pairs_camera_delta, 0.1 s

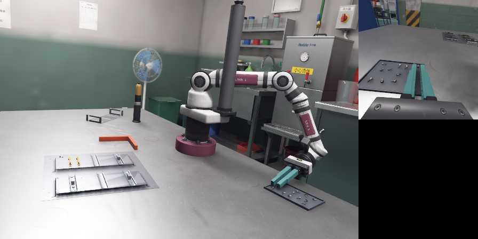R 311 201 871, -77 36 -53, -62 -23 75, 10. Camera 376, 10 -97 -22

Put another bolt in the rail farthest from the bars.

position x=-7 y=+5 z=-4 rotation rx=+0.0 ry=-0.4 rz=-0.1 grip=+1
